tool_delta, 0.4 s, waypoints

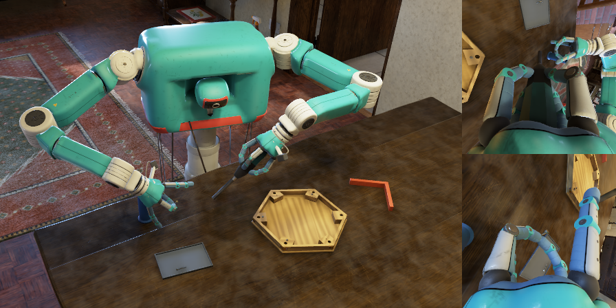R -131 1008 1132, 68 71 19, 43 -17 -89, 0, tips 0 -5 111, 83 0 119, 0 6 111, -75 0 122. L 81 877 1167, -66 73 -18, -36 -52 -78, 26, tips 0 20 121, 20 0 122, 0 -20 122, -20 0 122. Base. Camera 1104, 2 58 81, 100 -4 0

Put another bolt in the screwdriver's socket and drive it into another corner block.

R519509517t500505497i502500498m500492495r499500499 L500500499500500500485t500472482i460496467m500542464r541496465 B500500500
